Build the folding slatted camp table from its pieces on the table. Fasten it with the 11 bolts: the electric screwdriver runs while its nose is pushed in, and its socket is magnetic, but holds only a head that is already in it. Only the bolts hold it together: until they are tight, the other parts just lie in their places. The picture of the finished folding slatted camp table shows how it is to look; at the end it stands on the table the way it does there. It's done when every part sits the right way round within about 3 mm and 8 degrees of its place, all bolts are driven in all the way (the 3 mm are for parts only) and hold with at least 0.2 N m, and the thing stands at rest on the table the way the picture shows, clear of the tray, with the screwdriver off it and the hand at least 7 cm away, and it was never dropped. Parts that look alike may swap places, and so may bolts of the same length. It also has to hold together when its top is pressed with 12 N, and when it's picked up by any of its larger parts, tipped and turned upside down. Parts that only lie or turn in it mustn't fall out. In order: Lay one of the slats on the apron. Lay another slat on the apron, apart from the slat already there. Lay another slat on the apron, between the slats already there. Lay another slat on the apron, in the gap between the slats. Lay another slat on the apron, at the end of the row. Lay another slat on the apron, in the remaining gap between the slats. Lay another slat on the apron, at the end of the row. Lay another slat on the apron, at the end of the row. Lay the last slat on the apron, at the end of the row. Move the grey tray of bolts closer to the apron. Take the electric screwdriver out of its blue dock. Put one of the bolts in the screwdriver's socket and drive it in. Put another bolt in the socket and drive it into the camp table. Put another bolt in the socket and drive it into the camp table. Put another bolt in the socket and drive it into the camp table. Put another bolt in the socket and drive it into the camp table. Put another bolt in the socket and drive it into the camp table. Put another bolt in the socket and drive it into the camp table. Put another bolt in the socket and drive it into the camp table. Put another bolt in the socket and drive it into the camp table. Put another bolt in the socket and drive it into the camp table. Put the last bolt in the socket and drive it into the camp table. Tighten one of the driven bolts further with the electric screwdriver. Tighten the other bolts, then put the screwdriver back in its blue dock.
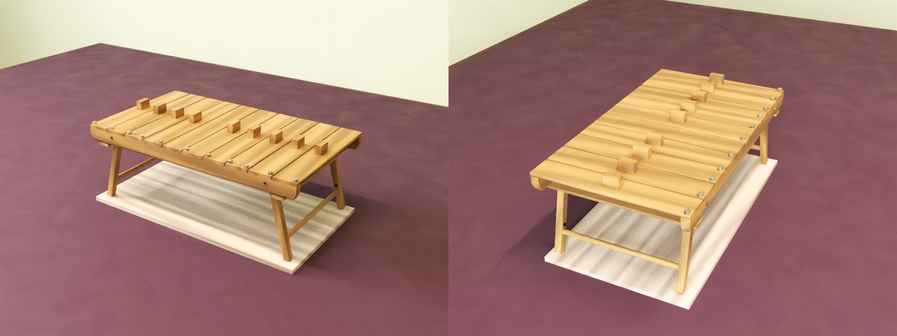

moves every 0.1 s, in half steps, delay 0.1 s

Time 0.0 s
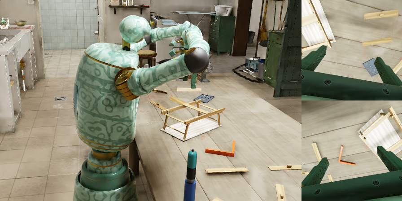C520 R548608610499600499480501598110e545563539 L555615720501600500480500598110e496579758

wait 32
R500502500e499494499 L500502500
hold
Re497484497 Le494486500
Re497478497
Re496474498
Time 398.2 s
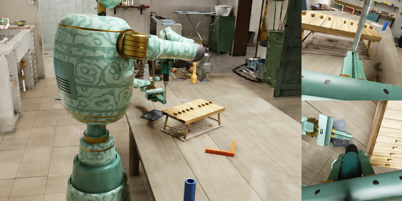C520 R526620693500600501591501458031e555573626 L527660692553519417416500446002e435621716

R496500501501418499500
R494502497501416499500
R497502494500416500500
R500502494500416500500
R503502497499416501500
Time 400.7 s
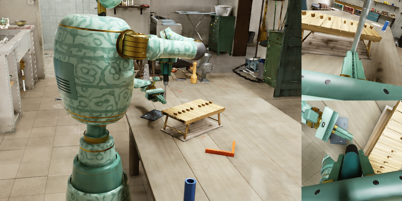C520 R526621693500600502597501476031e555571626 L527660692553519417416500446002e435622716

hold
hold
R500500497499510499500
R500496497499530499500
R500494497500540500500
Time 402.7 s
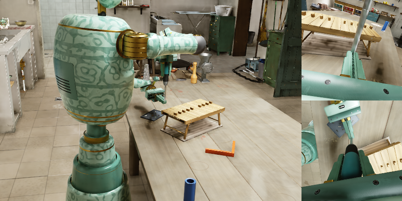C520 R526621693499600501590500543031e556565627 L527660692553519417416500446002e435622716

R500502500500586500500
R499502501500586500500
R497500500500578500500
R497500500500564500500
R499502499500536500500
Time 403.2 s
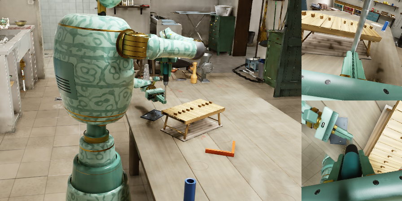C520 R526621693500600501595500469031e555570626 L527660692553519417416500446002e435621716

R500502500500492500500
R501500499500466500500
R500500497500474500500
hold
hold
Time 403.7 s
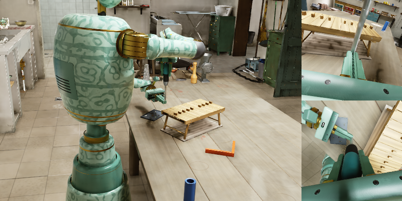C520 R526621693500600501597500475031e555570626 L527660692553519417416500446002e435621715

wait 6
R500500500
R500498500
R499498499 L500498500499500499514
R499498499
hold
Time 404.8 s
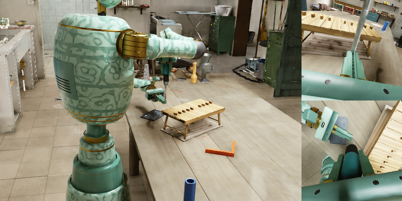C520 R526621693500600501597500475031e555570626 L527660692553519417416500446002e435621715

hold
R497494500
R497488500
R500482500
R499476501
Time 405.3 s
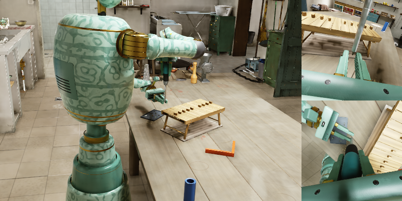C520 R526620693500600501597500476031e555570626 L527660692553518417416500446016e435621715

R497478500
hold
hold
hold
hold
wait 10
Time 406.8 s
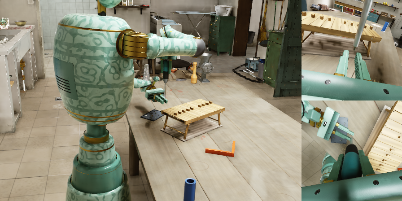C520 R526617693500600501597500476031e555568627 L527660692553518417416500446016e435621715

hold
hold
hold
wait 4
R506492500 L497498503503500500500
R517488501500498500500 L493496507507500499504
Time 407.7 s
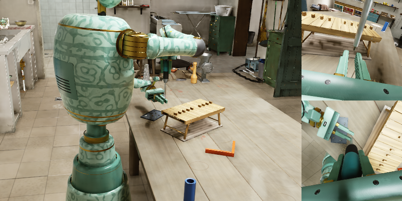C520 R526617693500600501597500476031e555568627 L527660692553518417416500446016e435621715

R537484504500496500500e506494492 L485498514520504492500
R559480508500494500500 L480502516536510486500
R578480510501492499500 L477506516556518478500
R590484511501490499500 L474510516570526473500
R594490510501488499500 L473514515577534471500
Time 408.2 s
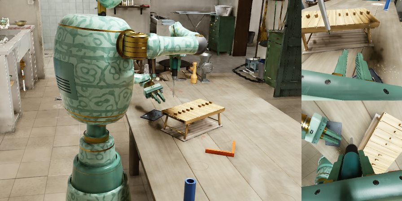C520 R543613696500600501598501482031e557563624 L522661696547544424412532464020e427620722

R593492509501488499500 L474516516577540474504
R594494510501490499500 L473516515577546477500
R596496512499490499500 L471516516574552483500
R587498511500490497500 L470516515571558488500
R579502511501490499500 L470514517568562494504
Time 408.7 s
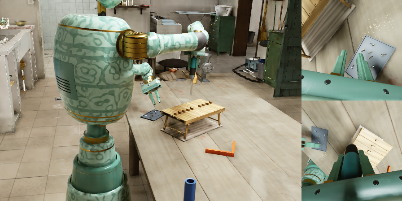C520 R566612699499600501600501491031e556560626 L515666700533579449419551528024e425615728

R559504508501492499500 L470514517564566498500
R541500506 L471514519561570503500
R518498502500498497500 L473512517553566510500
L474512516548562513500
L480510511535548514500
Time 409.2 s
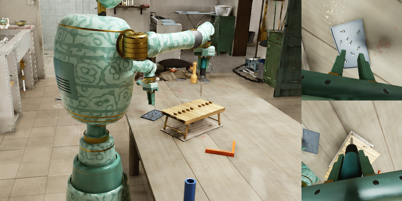C520 R578613701500600501600500496031e552559632 L507670705509599487456516589028e432609732

L484508507524532511506
L490504504511516506500
L496500501503506503497
hold
R500496500
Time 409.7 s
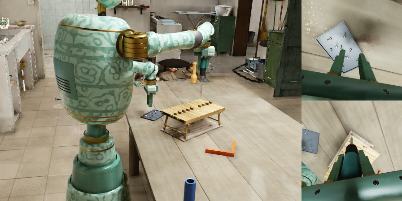C520 R578613701500600501600500496031e552559632 L504671707501600500476500597031e436607731

hold
hold
hold
hold
hold
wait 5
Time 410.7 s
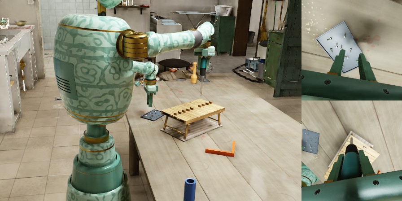C520 R578613701500600501600500496031e552559632 L504671707501600500476500597031e436607731

hold
hold
hold
hold
hold
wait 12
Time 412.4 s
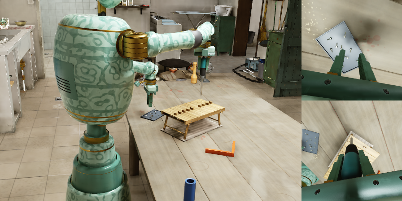C520 R578613701500600501600500496031e552559632 L504671707501600500476500597031e436607731

hold
hold
hold
hold
hold
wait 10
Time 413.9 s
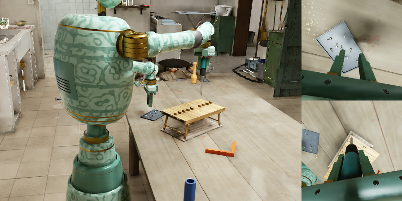C520 R578613701500600501600500496031e552559632 L504671707501600500476500597031e436607731

R499498499 L503504500500500500495
R500500500 L507512502500498500500
R499504501 L516522502501496499495
R498506504 L524534502501496499500
R500508503 L521540502500498500495
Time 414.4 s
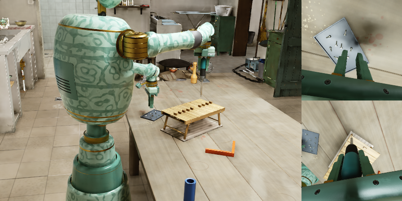C520 R578614701500600501600500496031e552559633 L507675707501600500474500597021e438608729

R500510500 L514536500500498500500
R499508499 L508526500501498499495
R499504499 L503516500
L500508500
R500498500500500503500
